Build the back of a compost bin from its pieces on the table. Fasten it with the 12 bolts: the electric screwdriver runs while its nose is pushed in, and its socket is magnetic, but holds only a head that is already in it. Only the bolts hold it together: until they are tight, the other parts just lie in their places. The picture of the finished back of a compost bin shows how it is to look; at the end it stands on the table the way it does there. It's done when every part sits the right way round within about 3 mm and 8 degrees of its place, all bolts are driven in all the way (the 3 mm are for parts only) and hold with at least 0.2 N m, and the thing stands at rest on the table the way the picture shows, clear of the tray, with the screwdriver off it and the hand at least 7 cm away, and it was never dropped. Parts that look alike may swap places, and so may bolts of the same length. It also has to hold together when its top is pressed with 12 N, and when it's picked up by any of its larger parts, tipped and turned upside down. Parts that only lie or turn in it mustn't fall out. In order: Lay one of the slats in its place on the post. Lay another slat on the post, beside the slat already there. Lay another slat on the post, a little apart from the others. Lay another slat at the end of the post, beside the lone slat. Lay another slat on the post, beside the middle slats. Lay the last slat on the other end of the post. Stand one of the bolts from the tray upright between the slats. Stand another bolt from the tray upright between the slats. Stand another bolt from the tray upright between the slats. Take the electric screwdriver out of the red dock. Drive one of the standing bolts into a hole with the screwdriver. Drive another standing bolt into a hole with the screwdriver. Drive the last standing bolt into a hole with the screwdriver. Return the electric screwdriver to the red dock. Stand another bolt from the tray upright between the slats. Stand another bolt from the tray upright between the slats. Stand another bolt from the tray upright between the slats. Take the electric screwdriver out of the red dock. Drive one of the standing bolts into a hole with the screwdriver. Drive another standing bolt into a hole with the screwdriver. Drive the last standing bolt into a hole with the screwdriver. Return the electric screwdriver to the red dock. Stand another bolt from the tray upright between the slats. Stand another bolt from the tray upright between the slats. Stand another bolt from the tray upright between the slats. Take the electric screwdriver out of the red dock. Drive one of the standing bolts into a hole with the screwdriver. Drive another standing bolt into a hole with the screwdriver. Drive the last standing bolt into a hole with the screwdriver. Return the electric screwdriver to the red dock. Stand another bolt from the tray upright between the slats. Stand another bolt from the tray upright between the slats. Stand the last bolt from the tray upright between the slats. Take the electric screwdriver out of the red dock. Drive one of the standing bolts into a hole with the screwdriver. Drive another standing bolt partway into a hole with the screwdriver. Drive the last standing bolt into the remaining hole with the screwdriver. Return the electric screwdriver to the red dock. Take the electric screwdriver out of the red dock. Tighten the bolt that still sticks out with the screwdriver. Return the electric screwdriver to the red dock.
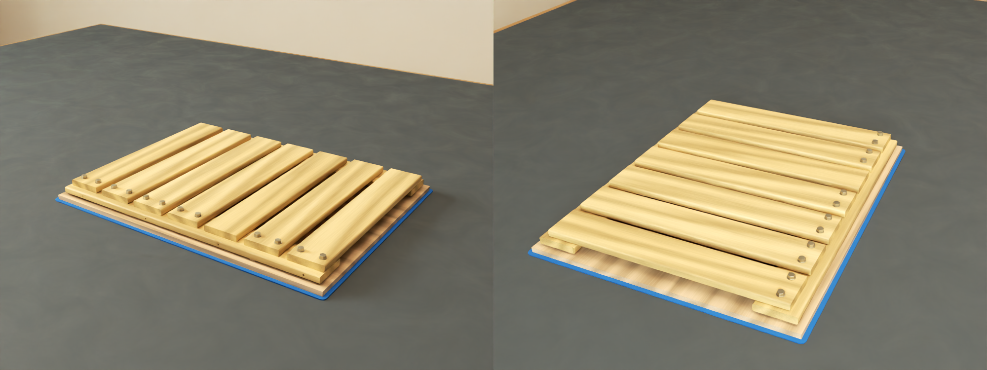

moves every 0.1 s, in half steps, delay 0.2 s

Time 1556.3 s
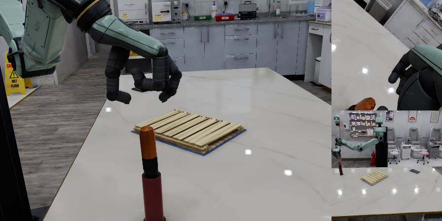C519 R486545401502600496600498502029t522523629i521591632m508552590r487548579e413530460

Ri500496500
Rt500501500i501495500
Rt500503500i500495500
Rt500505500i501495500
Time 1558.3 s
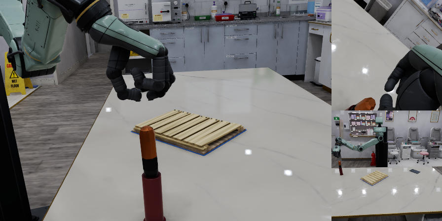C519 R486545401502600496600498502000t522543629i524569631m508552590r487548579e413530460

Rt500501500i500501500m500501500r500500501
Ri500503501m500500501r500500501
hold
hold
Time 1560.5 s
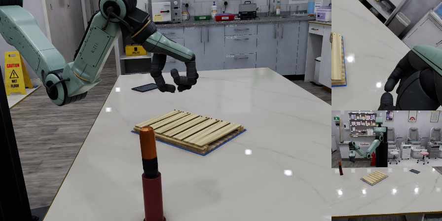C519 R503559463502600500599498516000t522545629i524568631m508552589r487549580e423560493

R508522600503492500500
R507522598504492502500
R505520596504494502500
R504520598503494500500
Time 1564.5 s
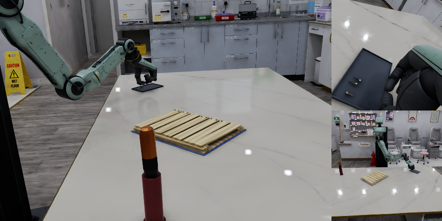C519 R463604674492599512579498562000t522545629i524568631m508552589r487549580e396579582

R494514512502498499500
hold
hold
hold
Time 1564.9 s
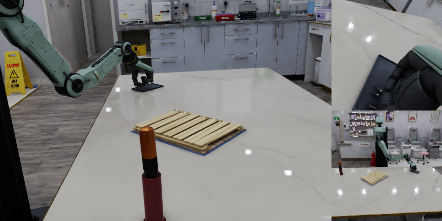C519 R459608680492599513577498563000t522545629i524568631m508552589r487549580e395579584

hold
hold
hold
R500500500
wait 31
R498502501500496500500
R495506506501490502500
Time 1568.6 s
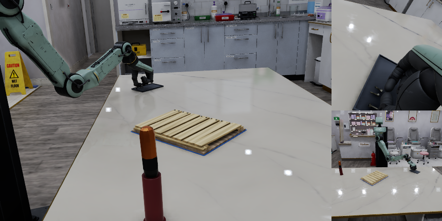C519 R459608680493599513578497563000t522545629i524568631m508552589r487549580e394579584

R493510510501484502500
R493510510500482500500
R493508510500484500500
R493508508500488500500
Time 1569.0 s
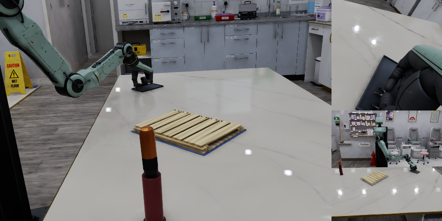C519 R458610682491599513571498570000t522545629i524568631m508552589r487549580e395578584

R495506504500492500500
R498504501
hold
hold
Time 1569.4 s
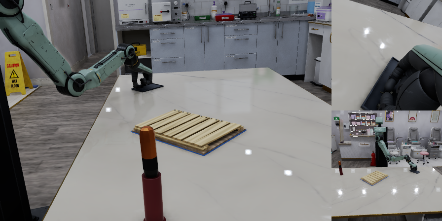C519 R457611683490599512566497576000t522545629i524568631m508552589r487549580e396578584

hold
hold
hold
hold
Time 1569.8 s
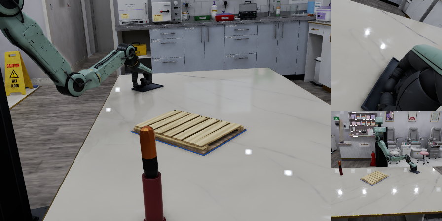C519 R457611683490599512566497575000t522545629i524568630m508552589r487549580e396578584

hold
hold
hold
hold
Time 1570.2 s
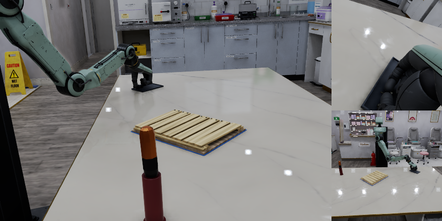C519 R457611683490599512566497575000t522545629i525568630m508552589r487549580e396578584

Ri500501501
Rt500503500i500497500
Rt500505500i501496500
Ri501496500
Rt500501500i500499500
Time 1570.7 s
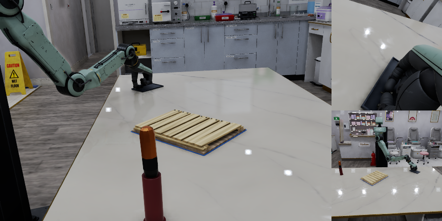C519 R457611683490599512566497575000t522546629i525567630m508552589r487549580e396578584

Rt500502498i500498499m500500497r500500497
R498502501m500500496r500500496
hold
Rt500502499m500500496r500500497
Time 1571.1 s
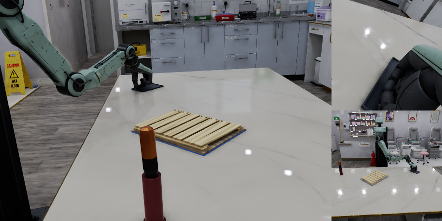C519 R457611683490599512566497575000t522548628i525564630m508552588r487549578e396578584

R500500500m500500496r500500497
R502496499m500500496r500500497
R502490499m500500497r500501497
R500486500i500498499
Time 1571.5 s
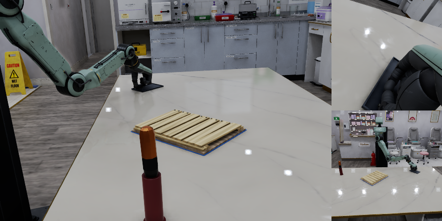C519 R457611683490599512566498575000t522549628i525564630m508553583r487549574e396578584

R500486500
R500490500r500501499
R500494500
hold
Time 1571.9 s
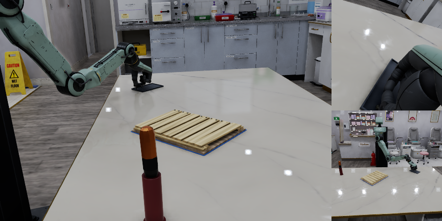C519 R457609683490599512566497575000t522549628i525564630m508553580r487550572e396577585

hold
hold
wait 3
R503500498500504500500
R508500491500514500500
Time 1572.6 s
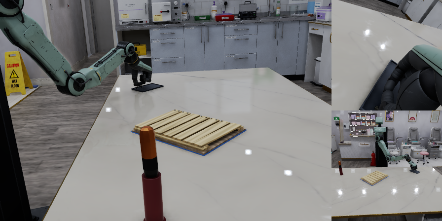C519 R457608683490599512566498575000t522549628i525564630m508553580r487550571e396577585

R509500486500520500500
R509500486500520500500
R510498490500516500500
hold
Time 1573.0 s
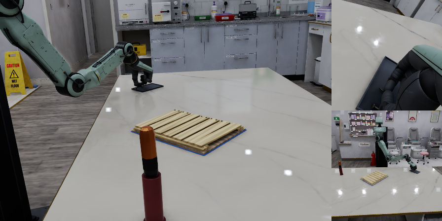C519 R459608681491599513575498566000t522549628i525564630m508553580r487550571e395578584

hold
hold
hold
Rt500501500
hold
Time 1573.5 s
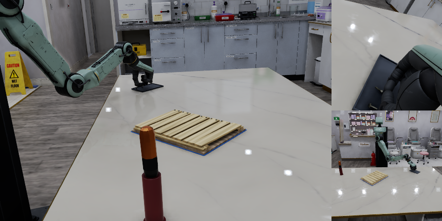C519 R460608680492599513577498564000t522549628i525564630m508553580r487550571e395579584

hold
hold
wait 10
Ri501497499
hold
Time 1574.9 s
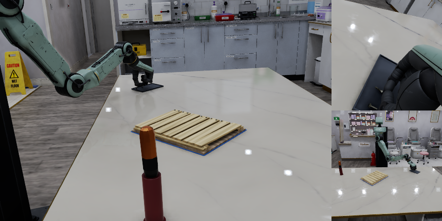C519 R460608680492599513577498564000t522549628i525564630m508553580r487550571e395578584

hold
hold
hold
hold
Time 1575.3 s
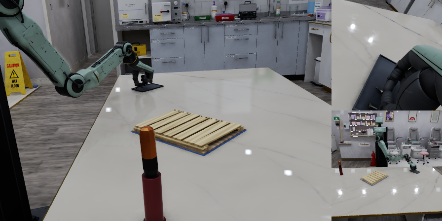C519 R460608680492599513577498564000t522548628i526564630m508553580r487550571e395578584

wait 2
Rt501502500
hold
R502496499
R502484499i500497498
R506476491500502500500
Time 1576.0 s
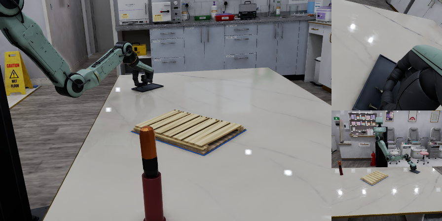C519 R460608680492599513577498564000t522549629i526564631m508553580r487550571e395578584

R517476472499508498500
R529480453497512500500
R540482437497516500500
R547486424496520498500
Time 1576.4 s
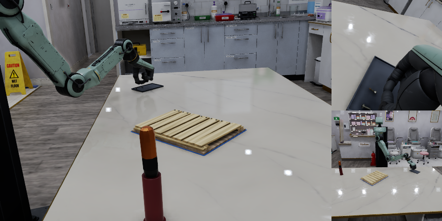C519 R462604676493599513579497561000t523549629i525564631m508553580r487550571e396579582

R549488420496522498500
R549488420496522498500
R551488421494522499500
R549492420494524499500
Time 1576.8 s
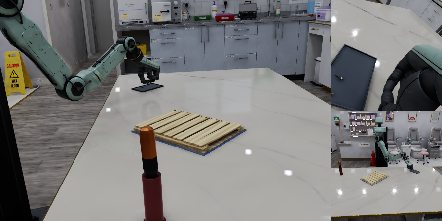C519 R473600659496599512588497548000t523549629i525564631m508553580r487550571e398581576

R548492418496522498500
R546492415493522498500
R543494415493522498500
R542500413494522499500
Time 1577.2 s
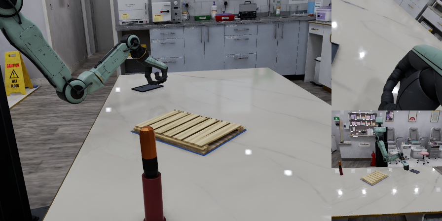C519 R484598641499600510595498532000t523549629i525564631m508553580r487550571e400582571

R543502412494522499500
R543502412494522499500
R542500413494522499500
R539498413494522499500
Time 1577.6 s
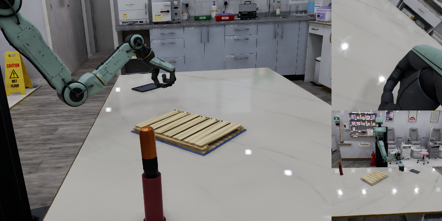C519 R494598621501600506599498516000t523549629i525564631m508553580r487550571e402583565

R537496409496522498500
R535498408494522499500
R534500406494522499500
R534500409496522501500
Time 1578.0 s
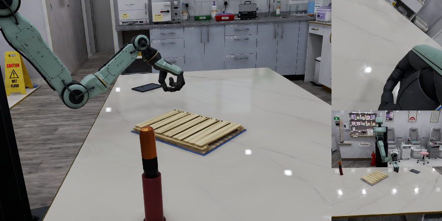C519 R503598601502600503600498499000t523549629i525564631m508553580r487550571e404583560

R531500409496522501500
R528500408494522499500
R525502408494522499500
R524502409496522501500
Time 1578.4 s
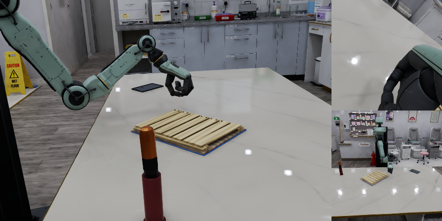C519 R510598580502600500598498482000t523549629i525564631m508553580r487550571e408583555

R522500410494522502500
R522500410494522502500
R521500409496524501500t500502499
R520502407496524501500
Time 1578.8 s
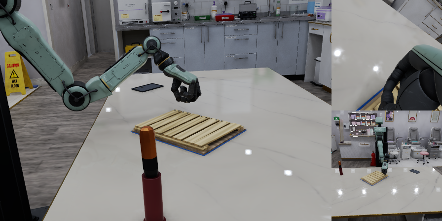C519 R515598560500600496594499466000t523549629i525564631m508553580r487550571e411581550

R516504405496522501500
R513504405496522501500
R512504403494522502500
R509506403494522502500
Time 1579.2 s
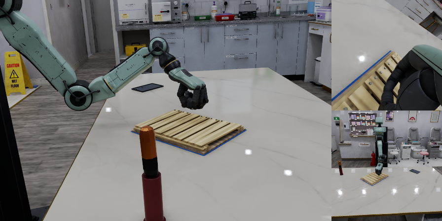C519 R519599538498600494586499449000t523549629i525564630m508553580r487550571e415579544

R507508404496522501500
R507506407496524501500
R508506408494522502500
R508506418494518502500
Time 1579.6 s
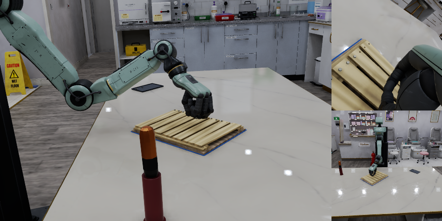C519 R521600516495600492576498435000t522549629i525563630m508553580r487550571e419577537

R507502440496514501500
R504500462498510501500
R502500483
R500500497
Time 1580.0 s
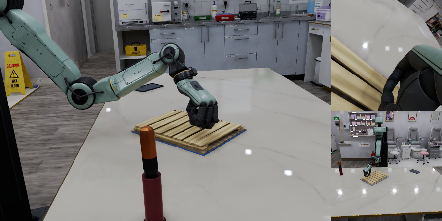C519 R523602500492599490567498426000t522549629i525563630m508553580r487550571e423574533

R498500501499500498500
R500500500
hold
hold
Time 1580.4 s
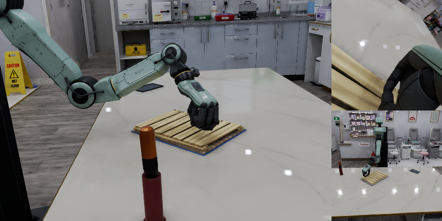C519 R523601499493599490566497425000t522549629i525563630m508553580r487550571e423574533

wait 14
R501500502
R509506508
R518514514
R522518519
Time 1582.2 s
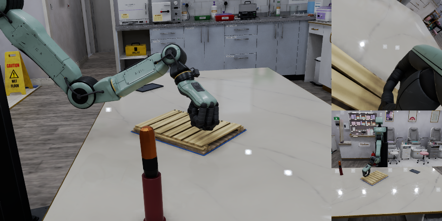C519 R524602500493599490566497425000t522549629i525563630m508553580r487550571e423574533

R522516519
R514512512
R506508505
R501506502
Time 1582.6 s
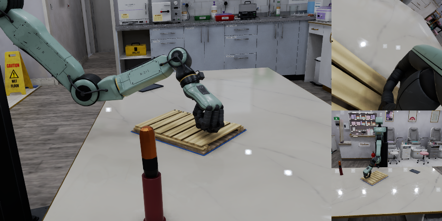C519 R528606503492599490566498425000t522549629i525563630m508553580r487550571e426572534

hold
hold
hold
hold
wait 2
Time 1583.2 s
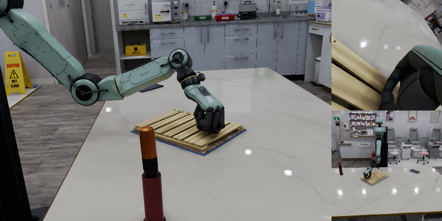C519 R528606503493599490566497425000t522549629i525563630m508553580r487550571e426572534

hold
hold
hold
R500502500
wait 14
Rt500501500i500499499
Rt500499500i500501500
hold
Ri500501500
